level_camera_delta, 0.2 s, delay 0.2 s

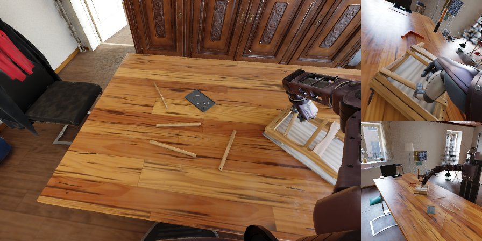R 495 519 417, 15 95 27, 75 7 -65, 9, tips 15 24 90, 14 55 92, 6 37 62, -8 34 55, -18 33 50. Base. Head -4 53. Camera 622, 0 80 60, 100 0 0

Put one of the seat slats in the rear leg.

R501470499500500500501t500500500i500500500m500500500r500500500l500500499
